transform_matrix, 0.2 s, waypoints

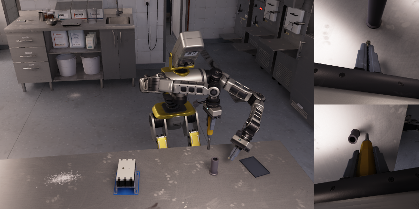R 473 11 1027, 0 0 -100, -100 -4 0, 28. L 517 135 824, 25 -65 -72, -97 -21 -15, 3. Base. Camera 1625 -582 1864, -84 23 -49, 26 97 0
right matrix: 0.039 -0.999 -0.001 0.473 -0.999 -0.039 -0.003 0.011 0.003 0.001 -1.000 1.027; gripper: 0.028
left matrix: 0.050 -0.967 0.251 0.517 -0.733 -0.206 -0.649 0.135 0.679 -0.152 -0.719 0.824; gripper: 0.003
base: 0.000 0.000 0.000

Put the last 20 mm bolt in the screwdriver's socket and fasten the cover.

right matrix: 0.039 -0.999 0.000 0.473 -0.999 -0.039 -0.003 0.011 0.003 0.000 -1.000 1.028; gripper: 0.000
left matrix: 0.055 -0.934 0.352 0.470 -0.259 -0.354 -0.899 0.058 0.964 -0.042 -0.261 0.843; gripper: 0.000
